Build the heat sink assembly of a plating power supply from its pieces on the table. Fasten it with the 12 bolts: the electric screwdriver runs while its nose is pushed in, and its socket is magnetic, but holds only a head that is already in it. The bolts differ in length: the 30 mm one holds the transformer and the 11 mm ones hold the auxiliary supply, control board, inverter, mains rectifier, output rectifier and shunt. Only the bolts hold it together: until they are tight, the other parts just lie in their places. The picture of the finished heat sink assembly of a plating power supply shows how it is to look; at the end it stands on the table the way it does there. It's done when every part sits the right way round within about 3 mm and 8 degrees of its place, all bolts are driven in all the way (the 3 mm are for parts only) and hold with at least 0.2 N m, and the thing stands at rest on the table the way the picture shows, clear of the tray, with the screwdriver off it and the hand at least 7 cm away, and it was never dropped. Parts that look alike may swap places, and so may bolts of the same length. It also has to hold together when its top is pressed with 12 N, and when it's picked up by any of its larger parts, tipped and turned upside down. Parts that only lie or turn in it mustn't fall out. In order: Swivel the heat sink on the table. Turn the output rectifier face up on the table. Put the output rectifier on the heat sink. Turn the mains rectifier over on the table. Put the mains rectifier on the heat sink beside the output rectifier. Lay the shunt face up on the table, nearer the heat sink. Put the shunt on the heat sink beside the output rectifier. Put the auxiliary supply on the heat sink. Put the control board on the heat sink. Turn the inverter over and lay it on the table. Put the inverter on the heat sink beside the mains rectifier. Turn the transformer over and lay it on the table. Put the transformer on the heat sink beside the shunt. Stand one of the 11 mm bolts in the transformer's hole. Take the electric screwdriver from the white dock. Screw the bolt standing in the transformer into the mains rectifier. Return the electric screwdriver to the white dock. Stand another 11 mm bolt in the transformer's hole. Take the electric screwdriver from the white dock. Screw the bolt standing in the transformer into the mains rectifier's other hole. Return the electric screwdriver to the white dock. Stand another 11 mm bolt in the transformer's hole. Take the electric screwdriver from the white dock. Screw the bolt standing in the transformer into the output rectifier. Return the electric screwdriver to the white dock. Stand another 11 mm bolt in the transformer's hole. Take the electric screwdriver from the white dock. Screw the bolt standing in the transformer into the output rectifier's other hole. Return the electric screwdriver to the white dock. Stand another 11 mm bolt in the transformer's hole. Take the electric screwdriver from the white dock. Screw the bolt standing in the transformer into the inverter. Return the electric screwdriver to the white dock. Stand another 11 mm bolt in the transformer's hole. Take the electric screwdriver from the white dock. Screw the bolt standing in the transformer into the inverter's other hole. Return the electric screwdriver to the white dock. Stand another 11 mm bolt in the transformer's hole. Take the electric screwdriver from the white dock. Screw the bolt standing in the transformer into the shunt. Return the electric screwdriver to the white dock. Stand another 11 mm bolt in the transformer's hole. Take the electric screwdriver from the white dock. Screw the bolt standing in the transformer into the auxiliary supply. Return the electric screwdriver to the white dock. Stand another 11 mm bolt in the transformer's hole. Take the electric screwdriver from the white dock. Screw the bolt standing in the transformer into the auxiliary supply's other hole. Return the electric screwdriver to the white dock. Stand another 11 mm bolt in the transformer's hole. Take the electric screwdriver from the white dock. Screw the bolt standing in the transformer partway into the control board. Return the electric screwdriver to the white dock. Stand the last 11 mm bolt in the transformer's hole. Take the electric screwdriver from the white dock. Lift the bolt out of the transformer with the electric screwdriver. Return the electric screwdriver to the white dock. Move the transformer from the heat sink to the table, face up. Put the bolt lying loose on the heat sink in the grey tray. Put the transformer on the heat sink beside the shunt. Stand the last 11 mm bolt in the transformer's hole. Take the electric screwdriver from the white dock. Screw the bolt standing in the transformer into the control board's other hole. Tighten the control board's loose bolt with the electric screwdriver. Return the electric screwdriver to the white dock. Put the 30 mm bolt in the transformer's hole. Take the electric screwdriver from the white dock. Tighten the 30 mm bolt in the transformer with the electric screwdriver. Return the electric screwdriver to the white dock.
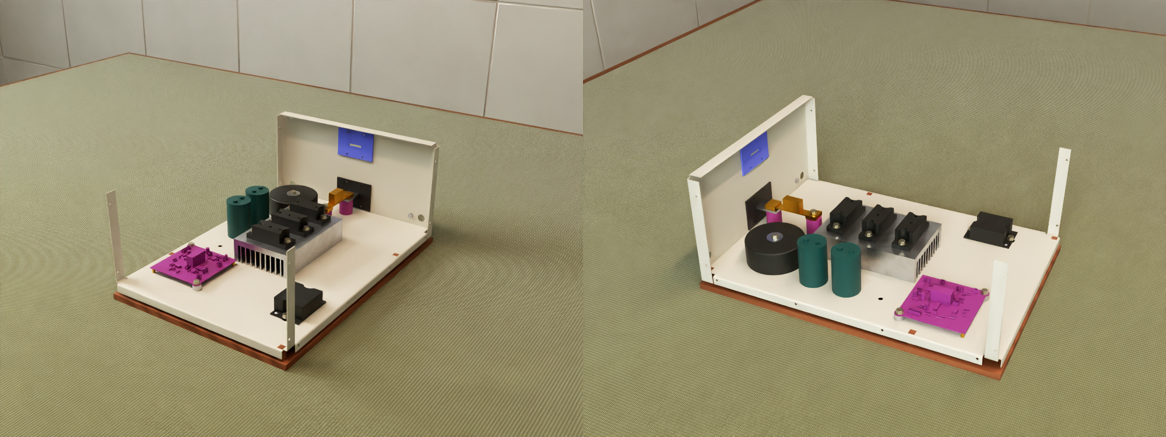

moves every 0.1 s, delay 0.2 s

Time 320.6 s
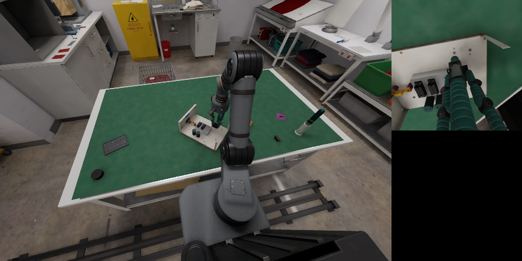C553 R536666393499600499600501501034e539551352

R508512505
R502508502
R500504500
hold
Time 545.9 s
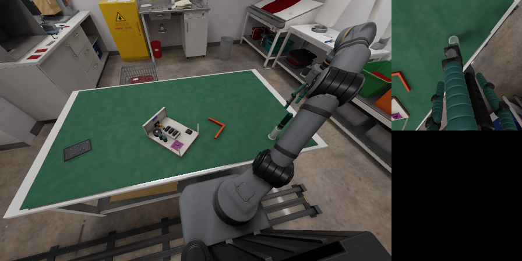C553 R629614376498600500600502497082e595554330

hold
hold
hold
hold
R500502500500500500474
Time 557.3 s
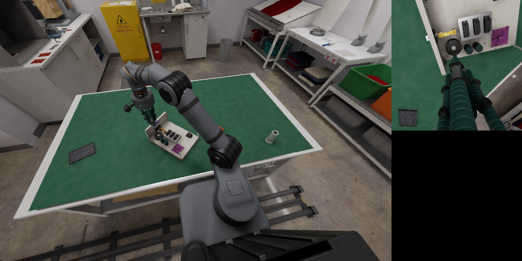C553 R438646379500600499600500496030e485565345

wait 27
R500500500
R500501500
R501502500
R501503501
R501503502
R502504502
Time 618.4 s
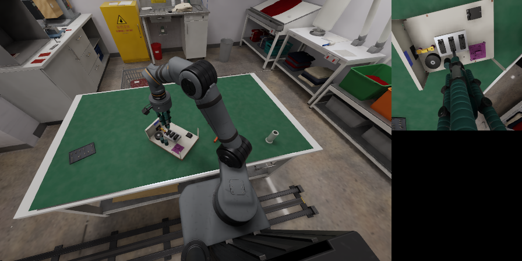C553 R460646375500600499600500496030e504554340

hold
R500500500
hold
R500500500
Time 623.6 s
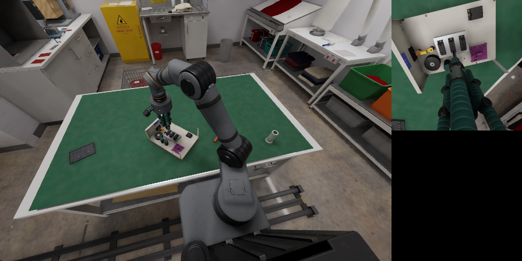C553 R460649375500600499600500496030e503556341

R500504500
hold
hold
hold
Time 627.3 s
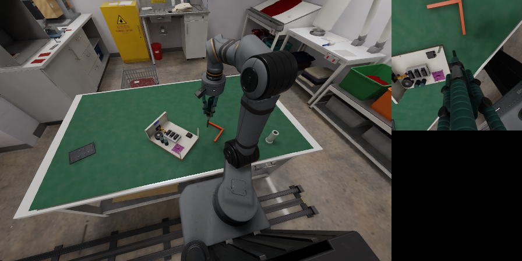C553 R523622375499600499600501497030e542540321

R550500500
R550499500
R550498500500500499500
R550499500e521501501
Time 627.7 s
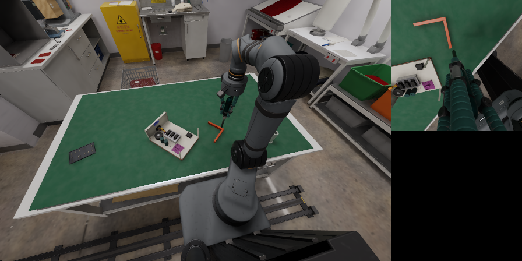C553 R545622375499600499600501497030e551540318

R550499500
R550499499500500499500
R549499499
R549499500
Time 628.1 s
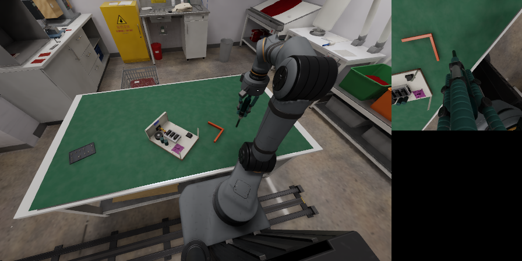C553 R567622376499600499600501497030e560540318

R550499500
R550500499
R550501500
R549503500500500499500
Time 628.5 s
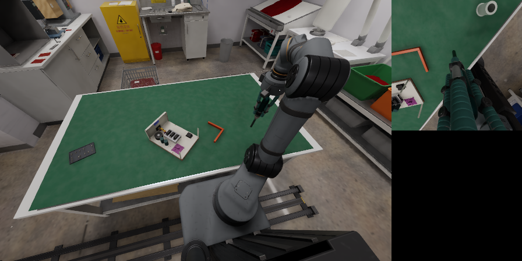C553 R589622376499600499600501497030e570542321

R548508500
R546512500
R543516500
R539520500
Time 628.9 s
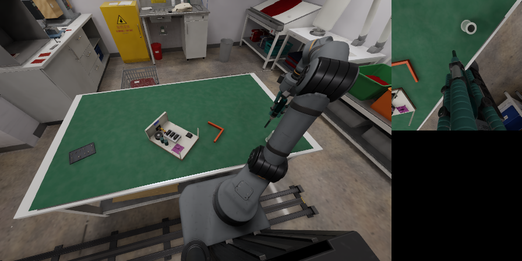C553 R610624376499600498600501497030e581546326

R530524500
R519527500
R509529501
R502531501
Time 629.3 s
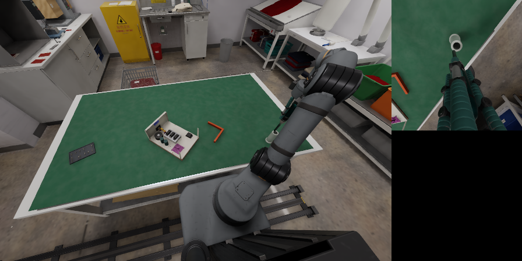C553 R627633376499600499600501497030e592552330

R499531501
R498529500
R498526500
R499521500
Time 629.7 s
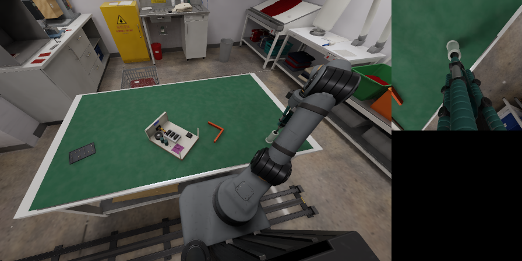C553 R630647376500600499600500497030e595555333

R499515500
R499510500
R500506499
R500503500
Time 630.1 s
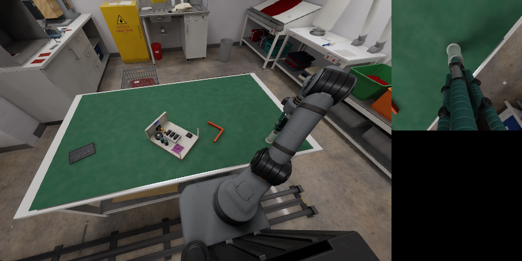C553 R630657376500600499600500497030e597557335

R500501500
hold
hold
hold
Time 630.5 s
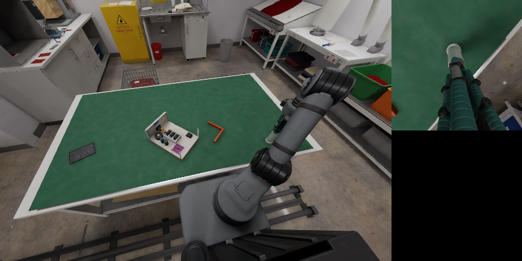C553 R630659376500600499600500497030e598558336

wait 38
R500500500500500500528
hold
hold
hold
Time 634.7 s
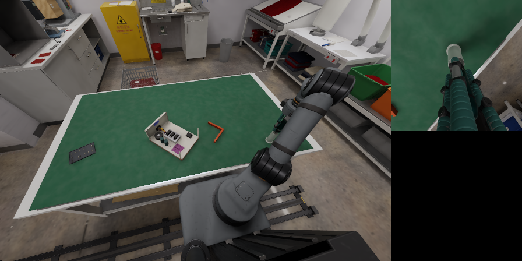C553 R630659376500600499600500497031e598558336

hold
hold
hold
hold
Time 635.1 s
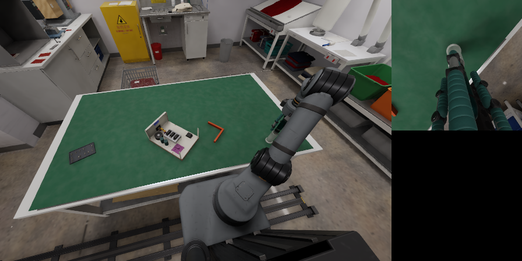C553 R630659376500600499600500497058e598558336

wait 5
R500498500
R500493500
R500484500
R500474500
R501465500
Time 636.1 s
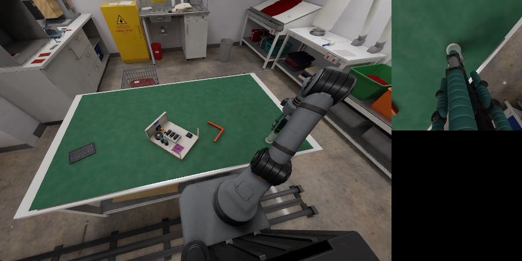C553 R629657376500600499600500497058e597557335

R500459500
R499457500e496494491
R494460500499497500500
R485465500499492500500
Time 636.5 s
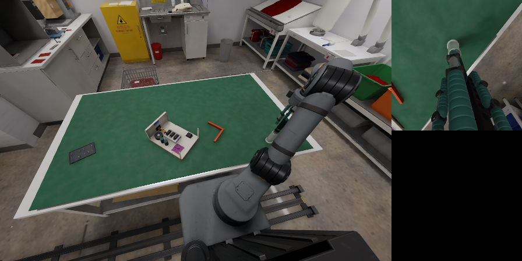C553 R629641376500600499600500497058e594553332

R473472501500488501500
R462481501500483501500
R455490500499480500500
R451496501499478500500
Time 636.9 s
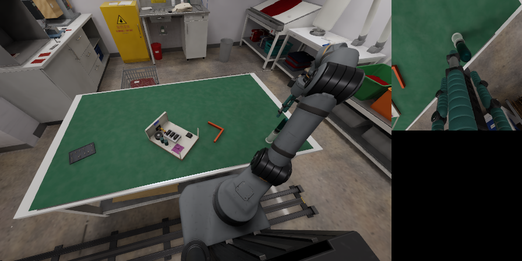C553 R621627376500600500599500511058e589549328

R449500501499477501500
R449501501499477501500
R449500501499478501500
R448499501499478501500
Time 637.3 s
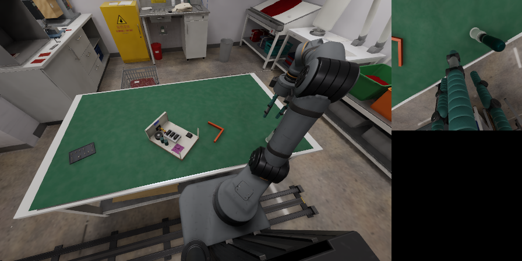C553 R602625376501600499592500539058e578544323

R448500501499478501500
R449502501499478501500
R451504501499478501500
R456508501499481501500
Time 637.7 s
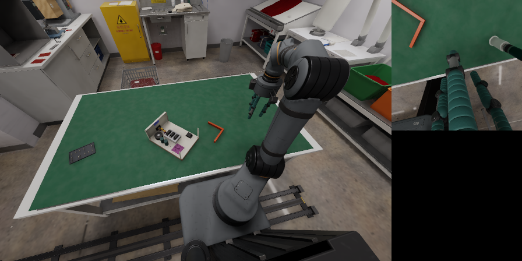C553 R577625376501600499570500571058e568541320

R465510501500484501500
R476509500500489501500
R486506500500494501500
R494503500
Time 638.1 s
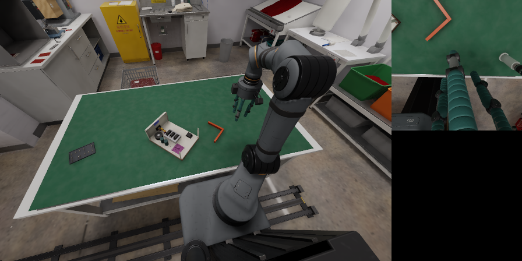C553 R559629376501600498548501587058e561541320

R499501500
hold
hold
hold
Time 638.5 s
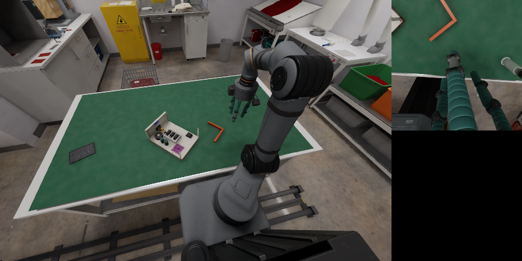C553 R557630376501600498545501589058e559541321

B500504500
B500511500
B500520500
B500529500
B500538500
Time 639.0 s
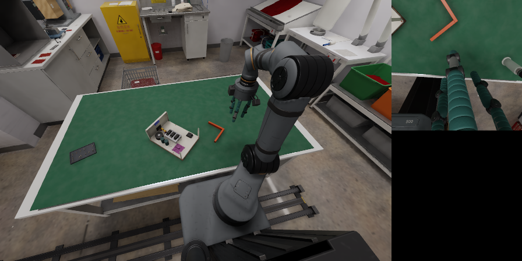C553 R557630376500600498546501589058e558541320

B500545500
B500551500
B500556500
B500561500
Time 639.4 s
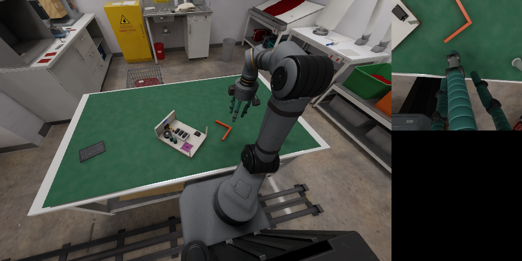C553 R557630376500600498546501589058e559541321

B501564500
B501567500
B500569500
B500569500
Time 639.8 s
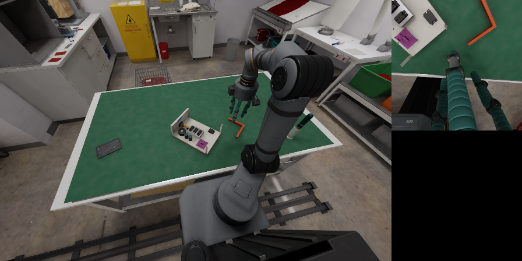C553 R557630377500600498546501589058e560541321

B500568500
B500566500
B501563500
B501558501
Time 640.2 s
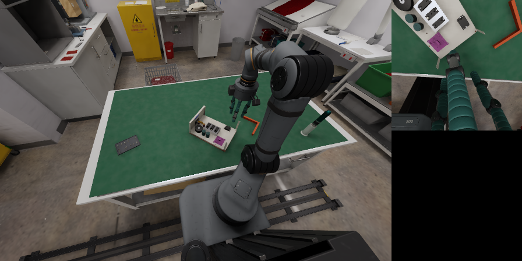C553 R557630376500600498546501589058e560541321

B500553501
B500548500
B500541500
B500533500
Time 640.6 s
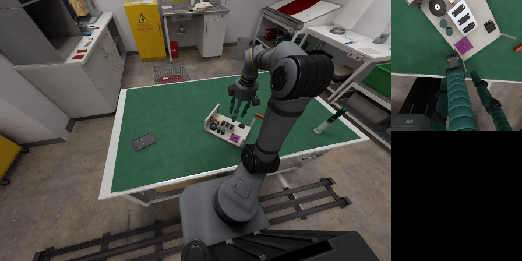C553 R557630376501600498546501589058e560541321

B500525500
B500517500
B500508500
hold
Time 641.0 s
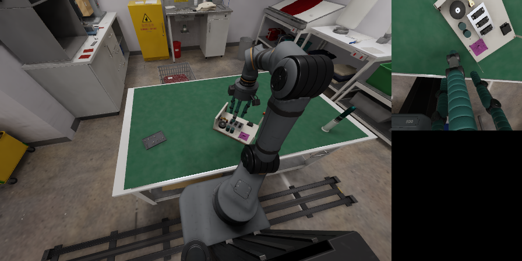C553 R557630376501600498546501589058e560541321

hold
hold
hold
hold
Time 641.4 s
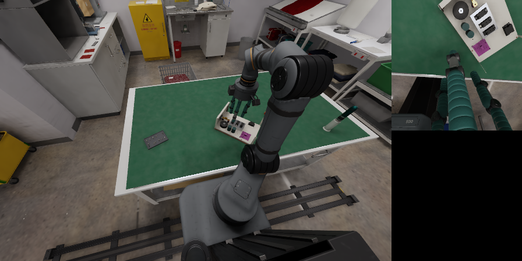C553 R557630376500600498546501589058e559541321

hold
hold
hold
hold
hold
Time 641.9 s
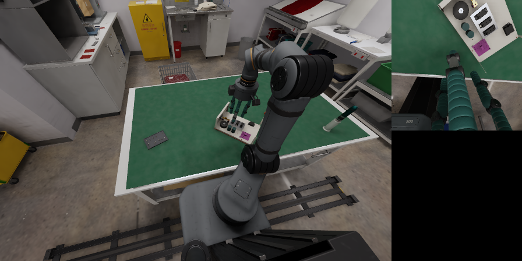C553 R557630376500600498546501589058e560541321

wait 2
R498501500500500500476
R493503500
R485506500
R474510500501500500500
R464513501
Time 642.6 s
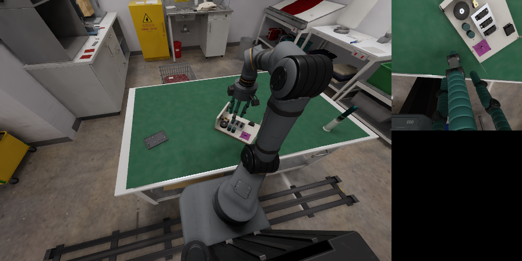C553 R556630377500600499546501589056e559541321

R457516501501500501500
R454518501
R453518501501500501500
R453518501502500501500
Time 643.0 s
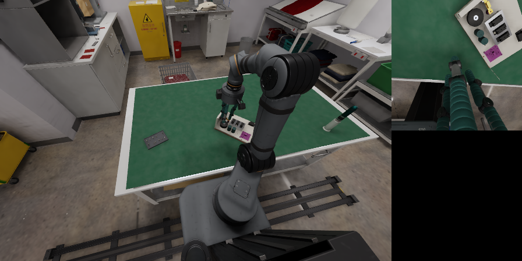C553 R541636377500600499546500589034e553541324

R453518500502500502500
R453518500
R454518502501500502500
R454518502502500501500
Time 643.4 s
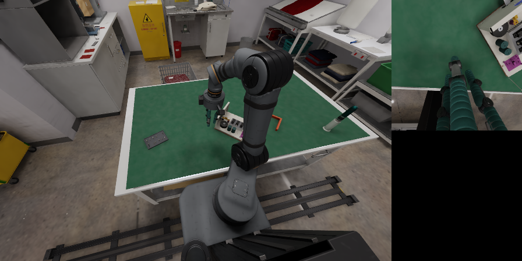C553 R521645377499600501546499589034e543542329

R454518501502499501500
R453517501502499502500
R452517501
R453517501502500502500
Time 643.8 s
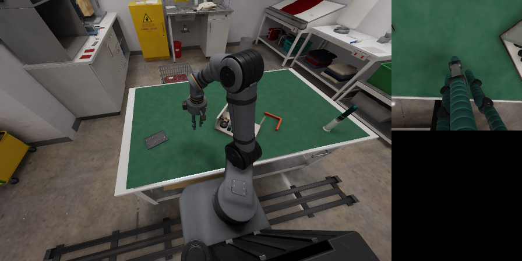C553 R503652377499600502546498589034e529545335

R453518502
R454518501
R454518501502500501500
R454518501
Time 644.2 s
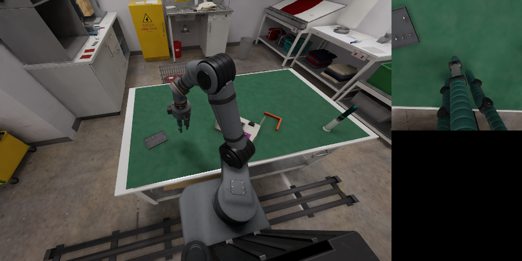C553 R480661378497600504546497589034e513550341

R453517501502500502500
R453517502
R453518502502500502500
R453519502
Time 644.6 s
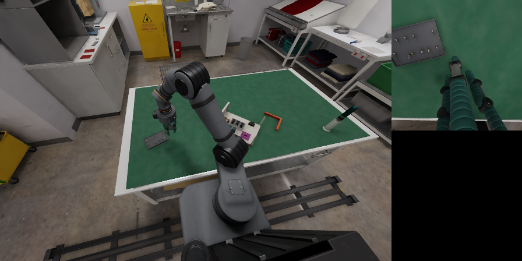C553 R459669378497600506546496589034e497558344

R453518501502500502500
R455517502
R458516502502499501500
R464514501502499501500
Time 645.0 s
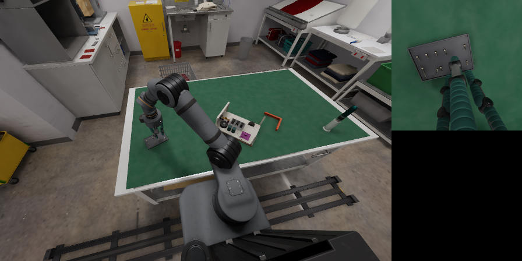C553 R438677378495600507546496589034e480568345

R475509501502500502500
R486504502
R495501503
hold
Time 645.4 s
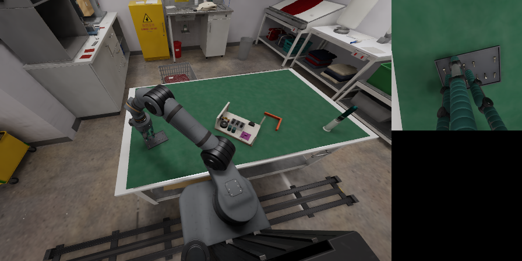C553 R423683378495599509546494589034e469578344

hold
hold
R500500500
hold
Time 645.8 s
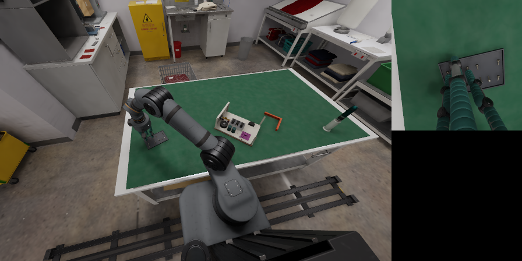C553 R421684378494599510546494589034e468579344

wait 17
R500500500500500500480
R500501500
R500502500
R500503500500499500500
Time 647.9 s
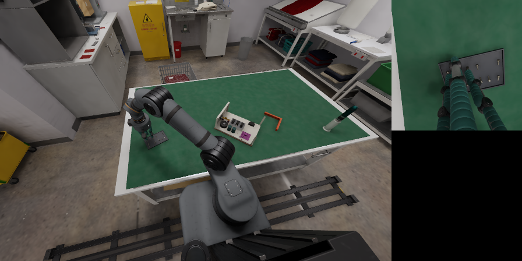C553 R421684378493599510546494589027e468579344

R500503500
R500504500500499500500
R500505500500499500500
R499505501500499500500
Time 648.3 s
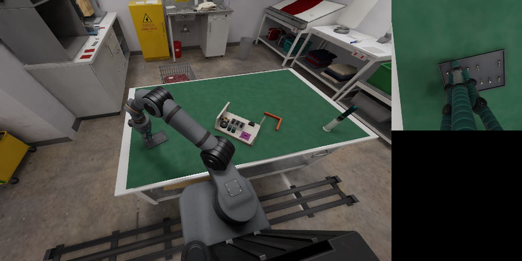C553 R421685378493599510545494589014e468579345

R499504501
R500503500
R500502499
R500502499
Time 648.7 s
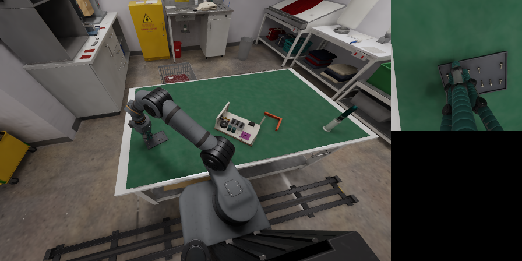C553 R421687379493599509544494590014e467581345

R500503500
hold
R500502500
R500502500
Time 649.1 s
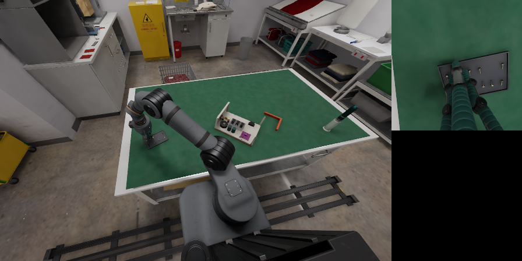C553 R421688378493599509544494590014e467581345

R500502500
R500500500
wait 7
R500500500500500500493
hold
hold
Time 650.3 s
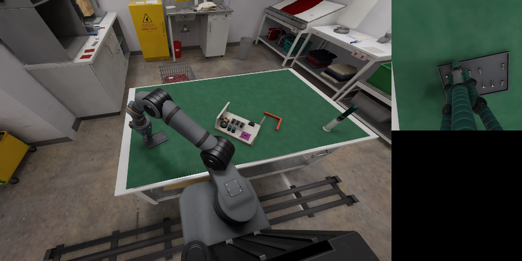C553 R421688378493599510544494590014e467582345

hold
hold
R500500500500500500497
hold
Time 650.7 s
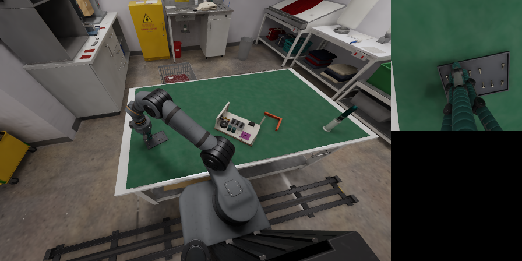C553 R421688378493599510544494590008e467582345

hold
hold
hold
hold
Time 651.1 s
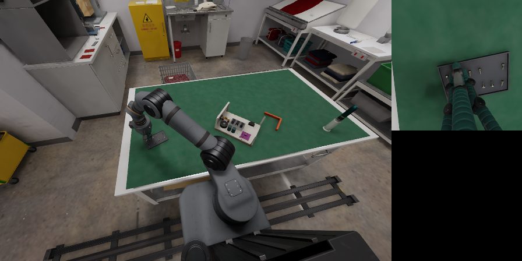C553 R421688378493599510544494590008e467582345

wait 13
R500499500
R500497500
R501492500500502500500
R502485500500507501500
R505477499499515501500
R508470500498523502500
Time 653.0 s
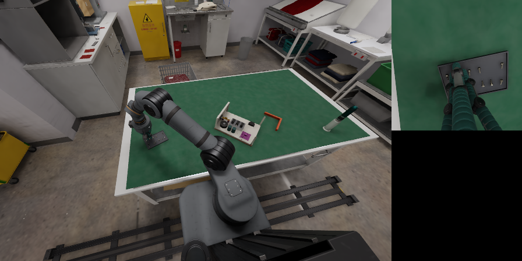C553 R421687378493599510544494589008e467581345

R510464500497531503500
R512461500497536503500
R513460499497539503500
R512460498497539504500
